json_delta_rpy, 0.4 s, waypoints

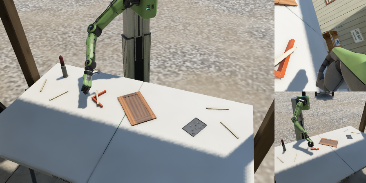R 364 -678 94, 4 -54 -84, 97 -18 16, 0, tips 17 40 106, 19 52 108, 7 44 69, -10 42 61. Base. Camera 1679 -910 1197, -68 35 -65, 46 89 -1

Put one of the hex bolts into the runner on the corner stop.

{"arm": {"position": {"x": 0.1, "y": -0.4, "z": -29.7}, "thumb": {"thumb_x": 0.1, "thumb_y": 1.3, "thumb_z": -1.4}, "index": {"index_x": 0.4, "index_y": -1.2, "index_z": -1.4}, "middle": {"middle_x": -0.1, "middle_y": 0.0, "middle_z": -0.1}, "ring": {"ring_x": 0.0, "ring_y": 0.0, "ring_z": -0.1}}}
